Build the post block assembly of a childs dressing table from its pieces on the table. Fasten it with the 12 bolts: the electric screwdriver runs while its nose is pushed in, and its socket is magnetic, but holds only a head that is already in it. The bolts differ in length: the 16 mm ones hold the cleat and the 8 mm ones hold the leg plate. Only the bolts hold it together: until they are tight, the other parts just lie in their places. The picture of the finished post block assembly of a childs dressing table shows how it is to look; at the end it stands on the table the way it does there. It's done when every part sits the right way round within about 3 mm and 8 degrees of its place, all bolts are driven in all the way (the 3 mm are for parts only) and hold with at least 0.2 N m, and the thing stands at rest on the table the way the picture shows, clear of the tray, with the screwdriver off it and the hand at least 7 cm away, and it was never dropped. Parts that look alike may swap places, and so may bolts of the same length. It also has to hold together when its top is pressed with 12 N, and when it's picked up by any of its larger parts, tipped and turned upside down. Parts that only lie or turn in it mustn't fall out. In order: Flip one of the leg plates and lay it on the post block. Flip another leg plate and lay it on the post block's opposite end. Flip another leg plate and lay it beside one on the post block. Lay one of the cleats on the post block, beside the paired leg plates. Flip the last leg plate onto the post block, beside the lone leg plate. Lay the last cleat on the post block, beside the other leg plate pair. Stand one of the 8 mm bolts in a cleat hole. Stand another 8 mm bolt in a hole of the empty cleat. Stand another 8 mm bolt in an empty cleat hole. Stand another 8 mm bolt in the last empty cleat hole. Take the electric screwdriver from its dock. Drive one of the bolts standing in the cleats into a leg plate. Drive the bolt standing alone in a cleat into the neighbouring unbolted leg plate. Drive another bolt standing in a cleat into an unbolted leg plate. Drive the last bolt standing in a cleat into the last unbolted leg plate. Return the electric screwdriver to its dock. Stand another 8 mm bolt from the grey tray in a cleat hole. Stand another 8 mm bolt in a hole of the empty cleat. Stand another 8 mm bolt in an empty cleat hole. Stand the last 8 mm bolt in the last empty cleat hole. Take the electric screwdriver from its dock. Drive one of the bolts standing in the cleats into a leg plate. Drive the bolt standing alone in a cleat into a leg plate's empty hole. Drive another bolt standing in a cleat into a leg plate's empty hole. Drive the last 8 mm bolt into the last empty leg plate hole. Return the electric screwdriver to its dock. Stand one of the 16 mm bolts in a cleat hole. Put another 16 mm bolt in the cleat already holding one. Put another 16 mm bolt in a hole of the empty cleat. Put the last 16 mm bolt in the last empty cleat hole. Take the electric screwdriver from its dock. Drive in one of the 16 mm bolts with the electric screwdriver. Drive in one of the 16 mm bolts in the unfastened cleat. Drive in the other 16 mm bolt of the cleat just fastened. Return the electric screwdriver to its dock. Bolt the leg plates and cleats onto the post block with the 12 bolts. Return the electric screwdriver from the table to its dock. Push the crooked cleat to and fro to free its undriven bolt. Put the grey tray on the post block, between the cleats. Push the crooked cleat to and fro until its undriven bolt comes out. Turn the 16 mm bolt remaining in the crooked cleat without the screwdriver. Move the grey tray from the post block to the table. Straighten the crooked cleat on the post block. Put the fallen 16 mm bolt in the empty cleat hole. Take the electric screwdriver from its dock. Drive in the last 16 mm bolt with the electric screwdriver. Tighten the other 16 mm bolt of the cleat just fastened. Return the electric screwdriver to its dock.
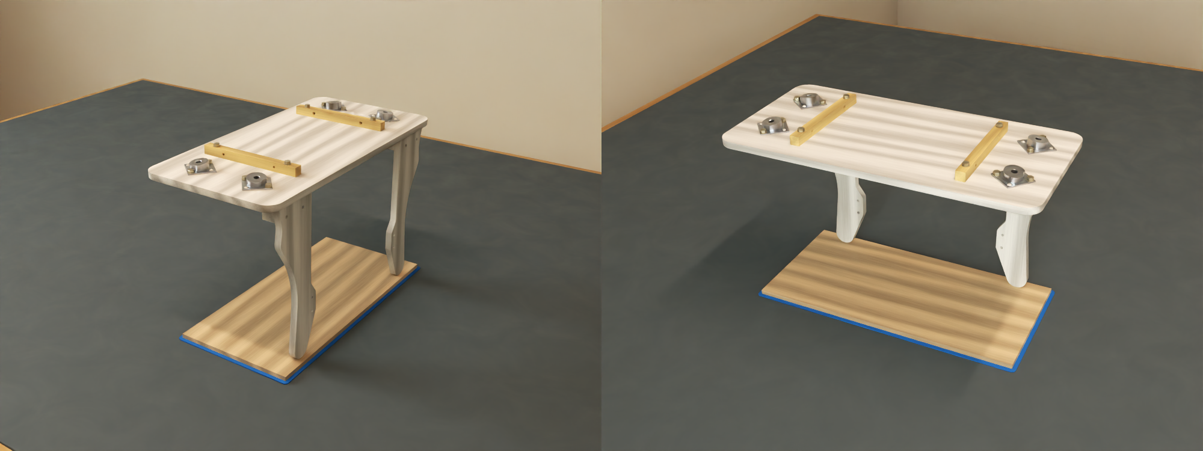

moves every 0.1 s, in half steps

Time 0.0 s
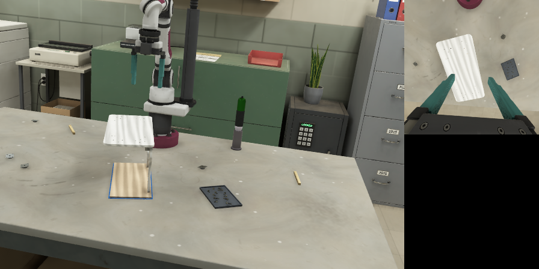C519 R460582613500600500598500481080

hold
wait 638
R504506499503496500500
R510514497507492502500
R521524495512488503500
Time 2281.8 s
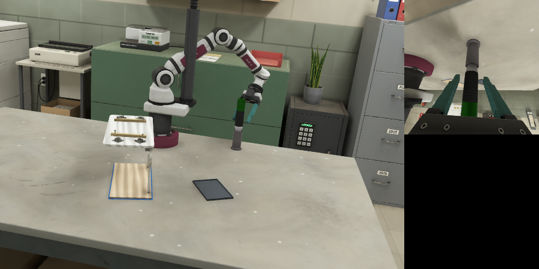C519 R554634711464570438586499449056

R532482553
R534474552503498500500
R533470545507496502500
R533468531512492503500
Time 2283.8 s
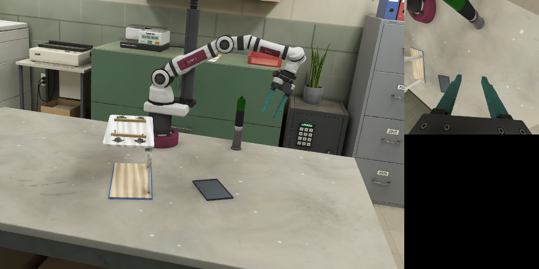C519 R575615667468594487590535525040

R473496396519476496500
R467496398518476494500
R462494399518476494500
R456494403515476494500
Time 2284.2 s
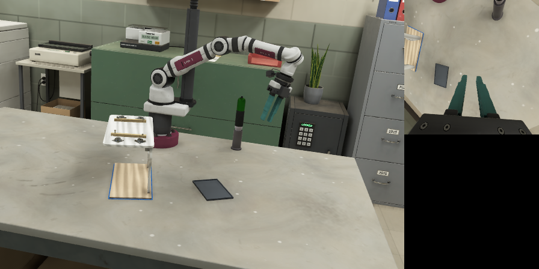C519 R569614648472596495586527543022

R451498407514476492500
R446498408514476492500
R442500411512478493500
R437498415511478492500
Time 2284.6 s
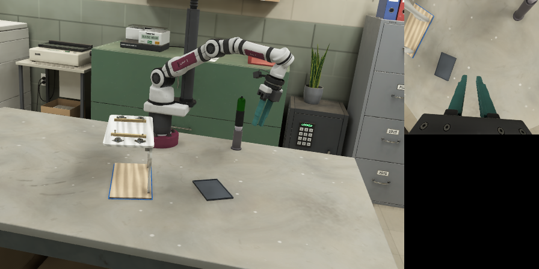C519 R557613626478598504578515561022

R432494418510478490500
R427492422509478488500
R424494427507478490500
R420494432507478490500
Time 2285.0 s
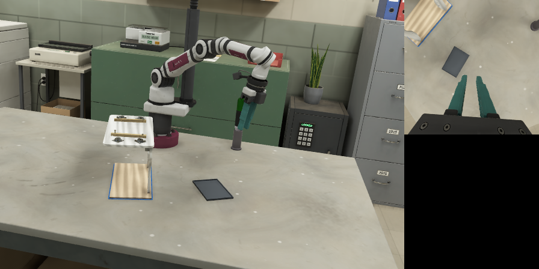C519 R542612610486599508568504574022

R415496436506478488500
R413496440504478489500
R412494446503478490500
R409496451502480489500
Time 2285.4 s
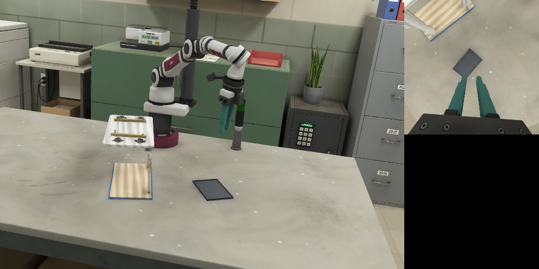C519 R524611597493599512555494583022

R404498452502480489500
R401500457500478490500
R401500461499478488500
R401498467499480488500
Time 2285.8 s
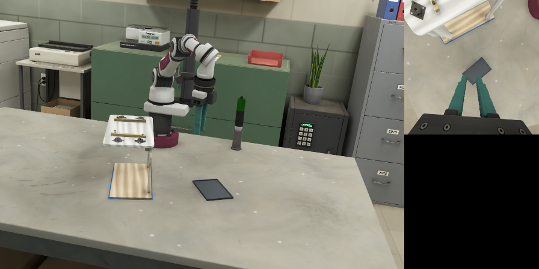C519 R504611588500599512541489591022

R400498469497480490500
R400498472496480491500
R397496475496480491500
R394496481494478489500
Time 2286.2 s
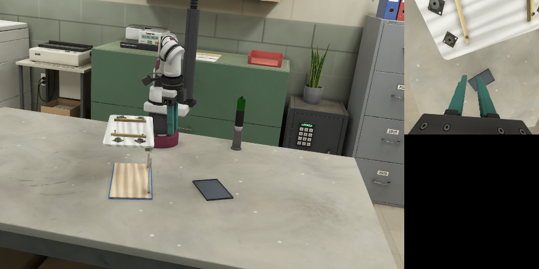C519 R483610581507599511526487596022

R393496487493478490500
R392494495491480492500
R393492500491480492500
R394492504491480494500
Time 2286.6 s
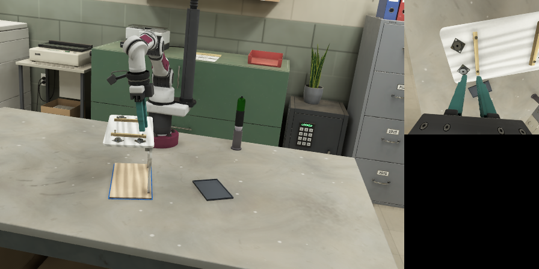C519 R460609580514599507510491599022

R397496509491480494500
R408502514491482494500
R424510514492486496500
R448516511494490499500
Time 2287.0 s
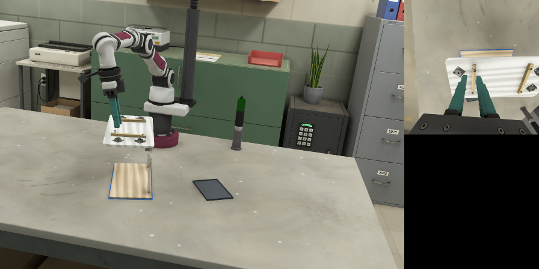C519 R441609582518598503497498600022

R468520507497494500500
R485520504
R496516501
hold
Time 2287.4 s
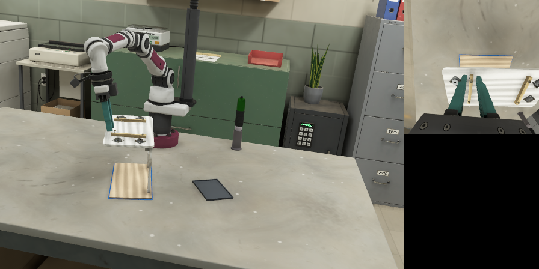C519 R437613583519598502494499600022

R500502500
hold
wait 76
R500500500500500500493
R500502500
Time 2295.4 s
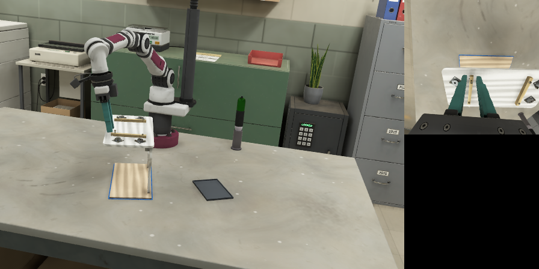C519 R437614583518598502494499600022

R500504500
R497508500
R497512500
R497514500
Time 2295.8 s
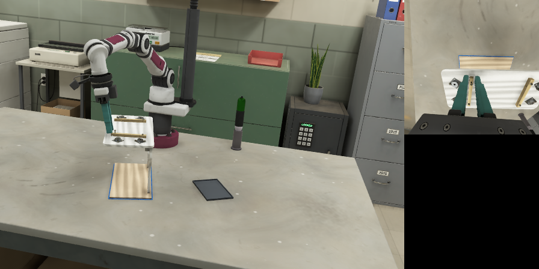C519 R436615583518598502494499600015

R498510501
R500506500
R500506500
R500506500
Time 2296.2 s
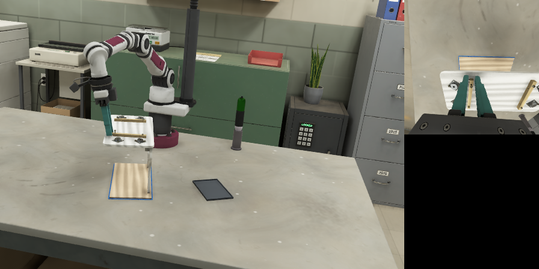C519 R436617583518598502494499600015

R500504500
R500504500
hold
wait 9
R500502500500500500485
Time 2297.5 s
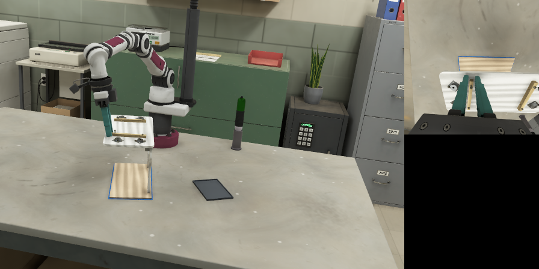C519 R436618583518598502494499600015

hold
hold
hold
hold
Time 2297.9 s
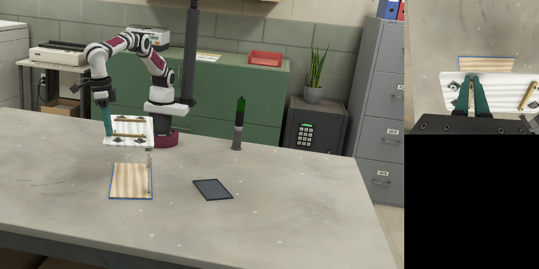C519 R436618583518598502494499600008

hold
hold
hold
hold
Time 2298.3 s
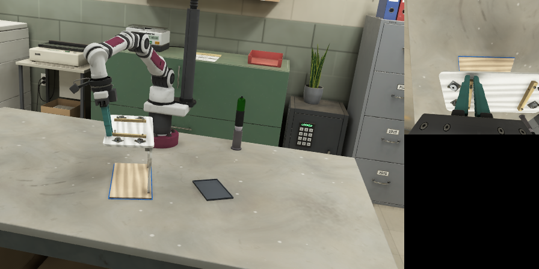C519 R436618583518598502494499600008

hold
hold
hold
hold
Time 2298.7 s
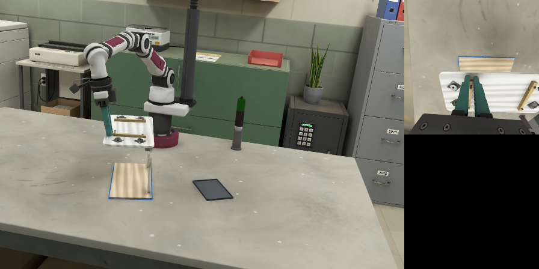C519 R436618583518598502494499600008

hold
hold
hold
hold
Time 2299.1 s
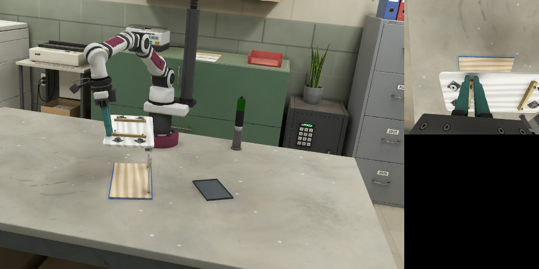C519 R436618583518598502494499600008

hold
hold
hold
hold
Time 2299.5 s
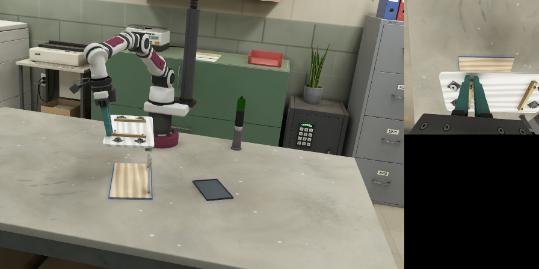C519 R436618583518598502494499600008

hold
hold
hold
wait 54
R500504497
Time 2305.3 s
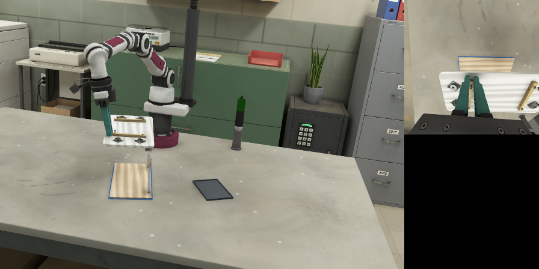C519 R436618583518598502494499600008

R500506497
hold
R499508498
hold
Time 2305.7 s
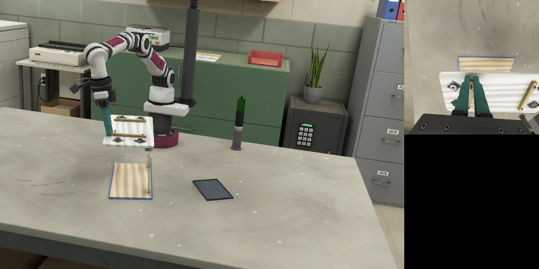C519 R436618583518598502494499600008

hold
hold
hold
hold
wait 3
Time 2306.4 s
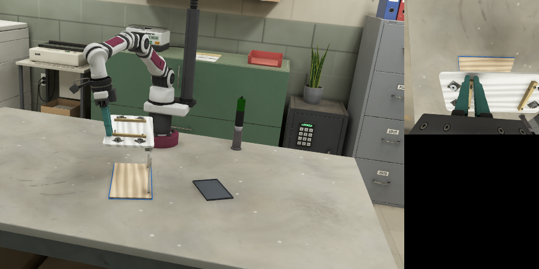C519 R436618583519598502494499600008

R500508500499500498500
R500508500499500496500
R500506500501500492500
R500506500502500489500
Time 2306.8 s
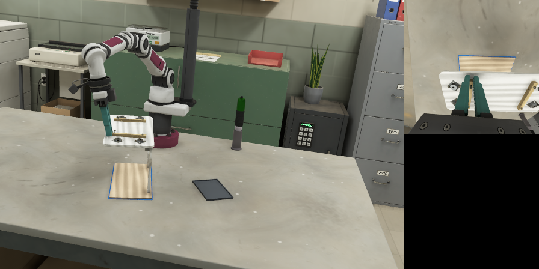C519 R436618583521598502494499600008

R500506500500500487500
R500506500500500487500
R500506500500500490500
hold
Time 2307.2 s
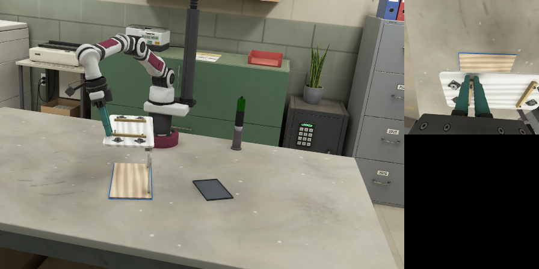C519 R436618583528596502494499600008

hold
hold
hold
hold
hold
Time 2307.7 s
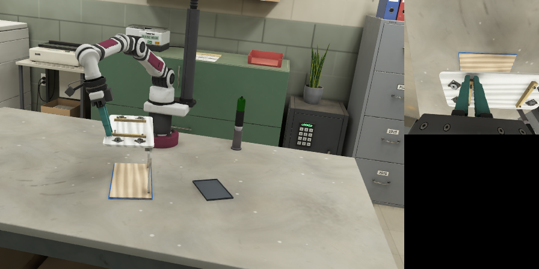C519 R436618583528596502494499600008

hold
hold
hold
hold
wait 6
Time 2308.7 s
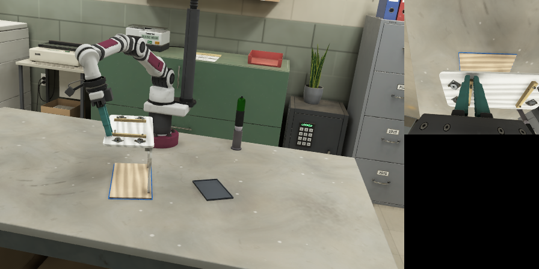C519 R436618583528596502494500600008

hold
hold
hold
hold
hold
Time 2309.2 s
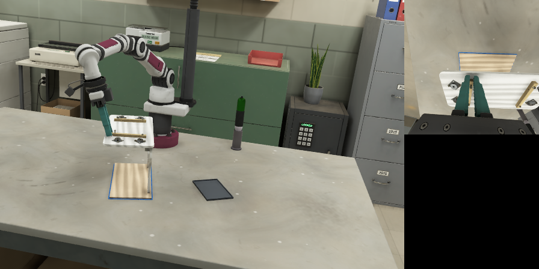C519 R436618583528596502494500600008

hold
hold
hold
hold
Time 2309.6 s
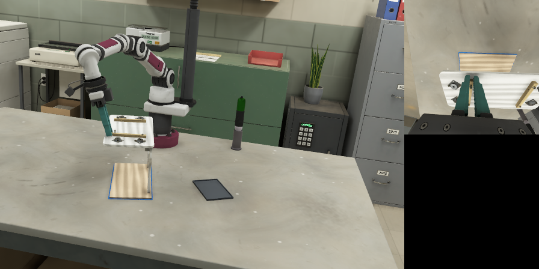C519 R436618583528596502494500600008

hold
hold
hold
hold
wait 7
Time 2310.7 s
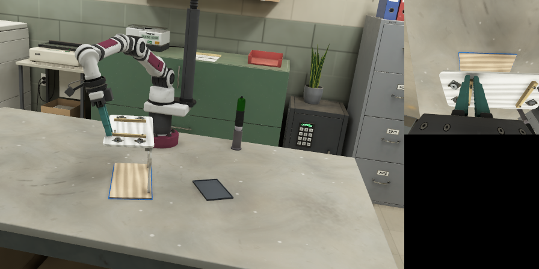C519 R436618583528596502494500600008

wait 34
R500508500
hold
hold
hold
hold
hold
hold
hold
hold
hold
hold
R500508500500500497500
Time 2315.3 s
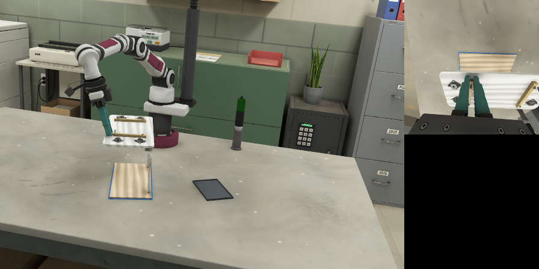C519 R436618583528596502494500600008

R500508500501500494500
R500508500501500492500
R500508500502500489500
R500508500502500489500
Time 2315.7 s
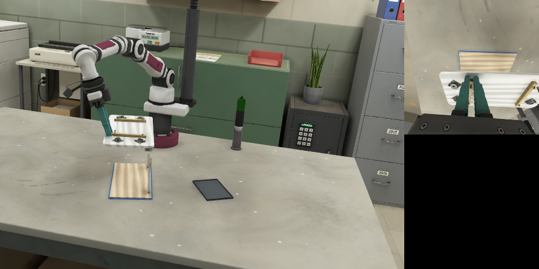C519 R436617583533594503493499600008

R500508500500502490500
R500508500500502490500
R500508500502500489500
R500508500502500489500
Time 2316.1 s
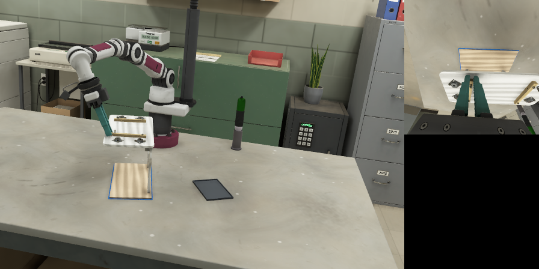C519 R436617583539592503493499600008

R500508500501500492500
R500508500501500494500
hold
hold
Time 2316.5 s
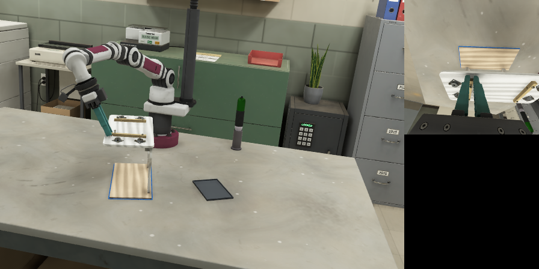C519 R436617583543590503493499600008

hold
hold
hold
hold
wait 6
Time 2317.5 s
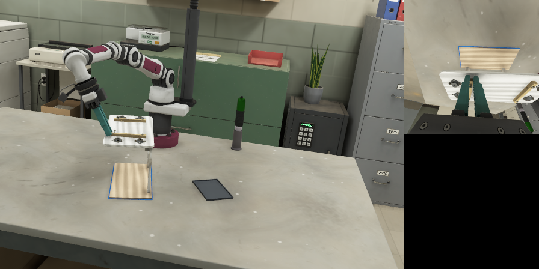C519 R436617583543590503493500600008

hold
hold
hold
hold
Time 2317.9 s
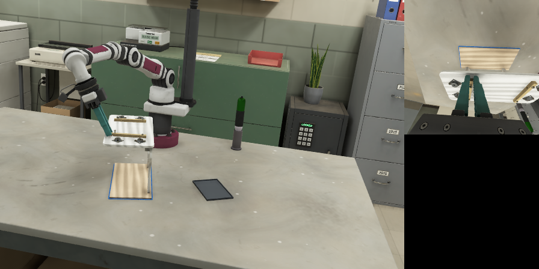C519 R436617583543590503493500600008

hold
hold
hold
hold
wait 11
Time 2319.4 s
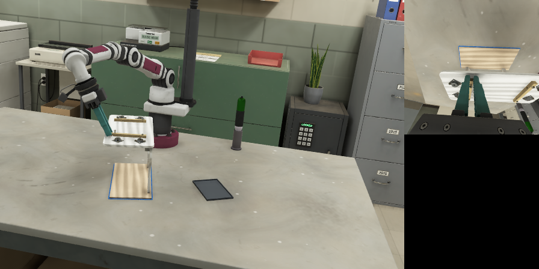C519 R436617583543590503493500600008

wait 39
R500506500
hold
R500504500500500500514
R500504500500500500510
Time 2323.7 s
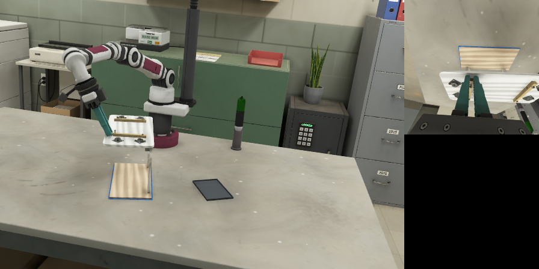C519 R436617583543590503493500600008

hold
hold
hold
hold
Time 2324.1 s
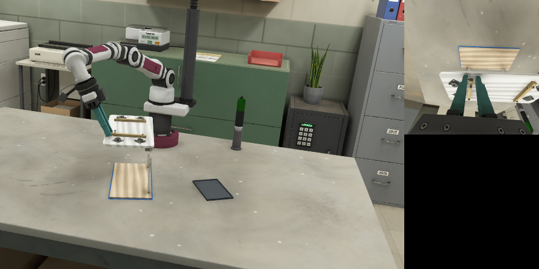C519 R436617583543590503493500600018

hold
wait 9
R499502498
R499498498
R499490498
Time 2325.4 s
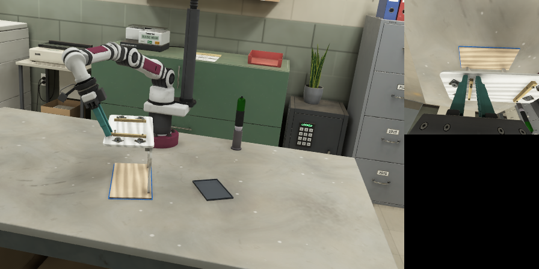C519 R436617583543590503493499600018

R500480500
R499476498
R499478498501500502482
R503484498500498507500
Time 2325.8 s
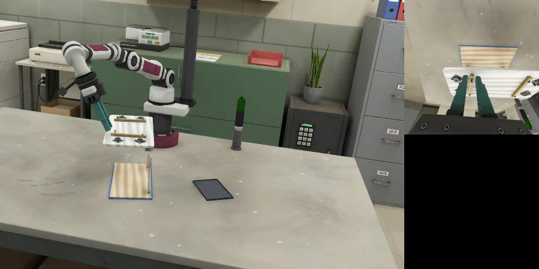C519 R435612583542591503494499600016

R506490495499494516500
R510496493497492522500
R513500490496490528500
R517500490495488531500
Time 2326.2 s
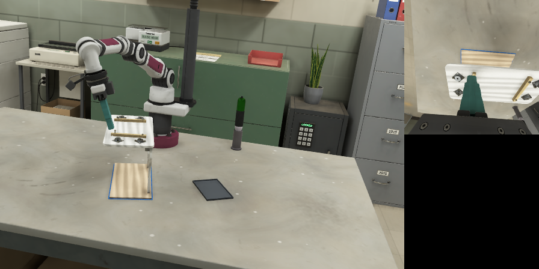C519 R438612581526597504487500599000

R517500490495488534500
R516500491494490532500
R513502490494490529500
R511504492495492521500
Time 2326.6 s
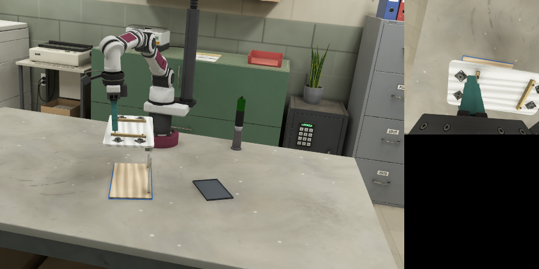C519 R441612579504600501479500598000

R508508494498494514500
R505510496
R503508498
R502506499
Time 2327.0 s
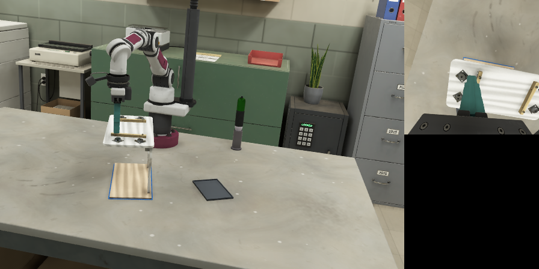C519 R442614578500600500477500597000

hold
hold
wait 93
R500502500
R500506500
